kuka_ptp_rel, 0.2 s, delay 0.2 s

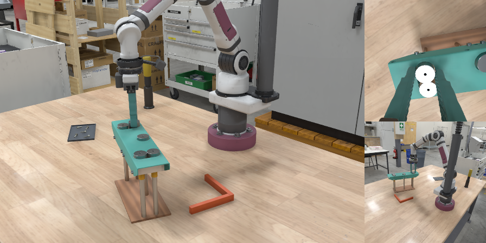R joints 1 25 96 -19 70 17, 408 -8 191, -1 0 -100, 61 79 -1, 30. Camera 1021 874 600, -62 -69 -36, -74 67 -2

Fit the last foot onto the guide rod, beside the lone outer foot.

PTP_REL {A1 0.01, A2 0.17, A3 0.23, A4 0.16, A5 -0.49, A6 0.16}
GRIP(0.0)
